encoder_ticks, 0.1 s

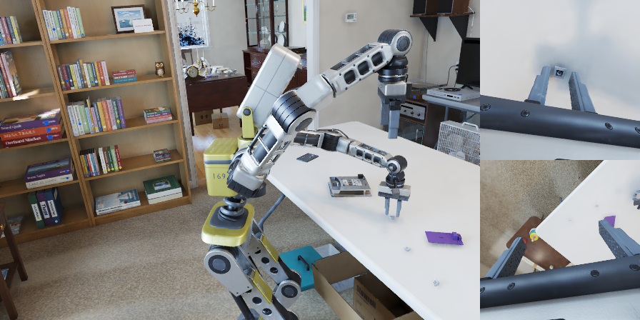R joints 148 24 -125 55 -44 115 -155, 442 -231 1277, 1 0 -100, -1 100 0, 110. L joints 74 26 -85 62 -101 82 -75, 558 179 789, 0 0 -100, -93 37 0, 30. Torso joints 363. Base. Camera 261 -1206 1580, -20 91 -37, 98 19 -8
3737,2318,627,2675,1549,3360,284,110,2895,2341,1078,2754,896,2976,1195,30,363,0,0,2048

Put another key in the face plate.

3737,2318,627,2675,1549,3360,284,110,2887,2338,1076,2746,892,2965,1193,30,363,0,0,2048
